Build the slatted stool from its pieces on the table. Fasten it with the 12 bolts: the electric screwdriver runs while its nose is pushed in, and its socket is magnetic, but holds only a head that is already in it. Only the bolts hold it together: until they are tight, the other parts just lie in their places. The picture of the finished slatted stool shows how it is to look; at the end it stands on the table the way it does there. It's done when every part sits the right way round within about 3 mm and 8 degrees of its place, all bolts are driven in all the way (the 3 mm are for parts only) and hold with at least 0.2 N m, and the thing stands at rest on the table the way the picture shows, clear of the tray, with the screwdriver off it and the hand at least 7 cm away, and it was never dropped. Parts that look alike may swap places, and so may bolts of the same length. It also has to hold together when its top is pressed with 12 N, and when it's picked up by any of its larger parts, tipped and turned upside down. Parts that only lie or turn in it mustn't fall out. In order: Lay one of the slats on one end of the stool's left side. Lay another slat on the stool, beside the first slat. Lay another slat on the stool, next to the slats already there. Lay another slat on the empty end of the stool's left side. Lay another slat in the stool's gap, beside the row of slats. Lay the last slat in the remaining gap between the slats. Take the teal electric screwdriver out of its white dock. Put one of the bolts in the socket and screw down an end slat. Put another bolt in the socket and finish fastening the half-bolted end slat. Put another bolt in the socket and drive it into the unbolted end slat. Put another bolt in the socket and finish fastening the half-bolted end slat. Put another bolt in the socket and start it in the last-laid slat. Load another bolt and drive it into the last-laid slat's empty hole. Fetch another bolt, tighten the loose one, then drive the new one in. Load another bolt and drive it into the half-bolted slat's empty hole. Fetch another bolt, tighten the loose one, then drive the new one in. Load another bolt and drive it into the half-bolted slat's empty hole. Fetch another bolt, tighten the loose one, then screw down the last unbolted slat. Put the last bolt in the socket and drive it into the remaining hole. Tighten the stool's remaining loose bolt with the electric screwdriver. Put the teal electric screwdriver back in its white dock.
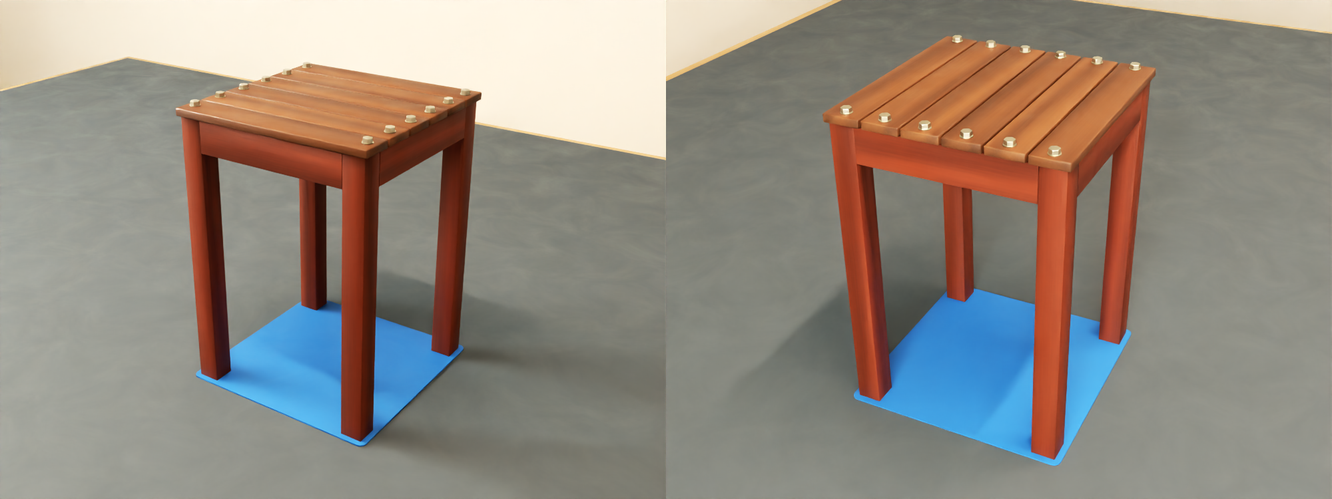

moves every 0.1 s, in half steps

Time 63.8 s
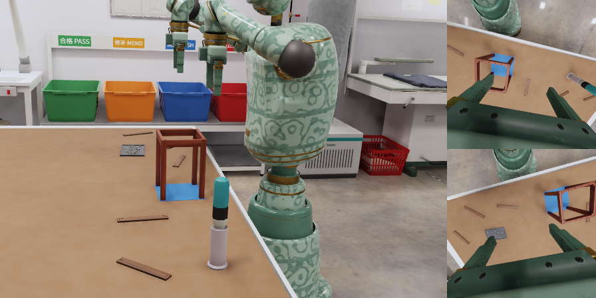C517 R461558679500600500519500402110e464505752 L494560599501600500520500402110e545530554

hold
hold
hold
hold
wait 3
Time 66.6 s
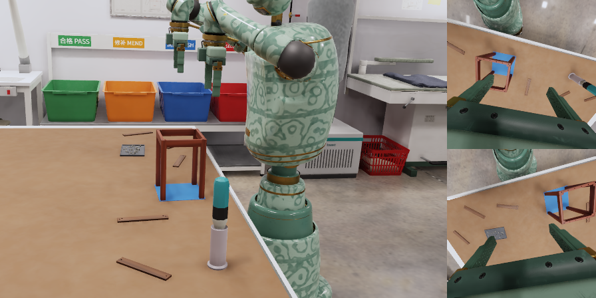C517 R461557679500600500519500402110e464505752 L493561599499600502522502402110e544531554

L482504507505494509500e503500499
L474506508506494511500
L469508511510492513500
L463508510511492516500e501504498
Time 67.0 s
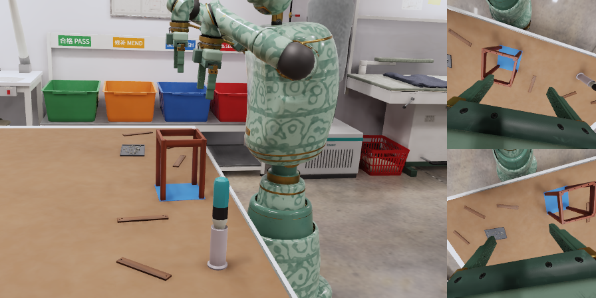C517 R461558679500600500519500402110e464505752 L487563601491599507526509404110e544531554

L455508509509492519500
L448506510509492524500e500502500
L439504510509494528500
L431500507510494533500e503504499
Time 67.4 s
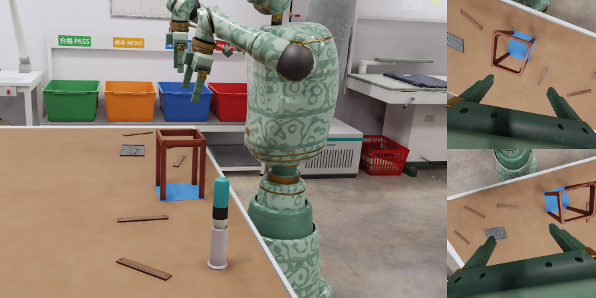C517 R461557679500600500519500402110e464505752 L475564603474596512529520406110e544532554

L425496506508496536500
L420490504508500543500e503506499
L413484504506504546500
L412474501502506551500e503508499
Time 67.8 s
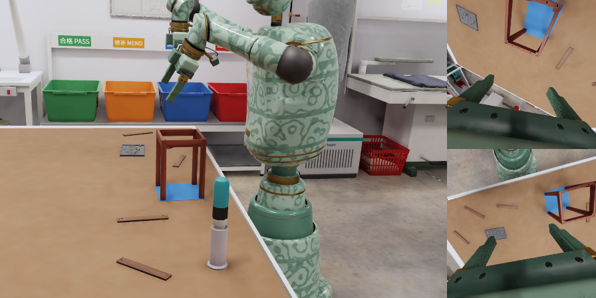C517 R461557679500600500519500402110e464505752 L458562604448583517521531407110e543534554

L412466501499510556500
L416456502496514559500e505506498
L421450505492518562500
L430442511487522564500
